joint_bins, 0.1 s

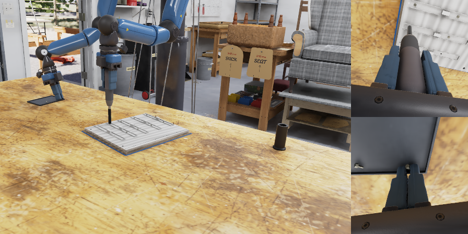R joints 25 9 64 15 -86 -133, 407 -307 780, -8 33 -94, -97 -26 0, 6. L joints -8 14 87 0 -102 0, 520 153 937, 0 0 -100, 14 99 0, 31. Torso joints 810. Base. Camera 1426 1058 1244, -79 -52 -32, -56 83 5

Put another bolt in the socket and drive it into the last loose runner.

129 128 128 128 128 127 9 128 128 128 128 128 128 0 128 128 128 128
